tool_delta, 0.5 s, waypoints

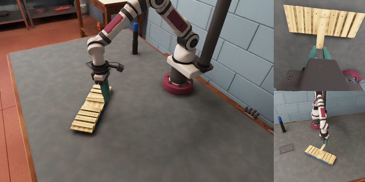R -112 578 620, 10 99 -3, 18 1 98, 22. Camera 685, 3 66 75, 100 -4 0

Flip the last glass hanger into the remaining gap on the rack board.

R524510551499513499494
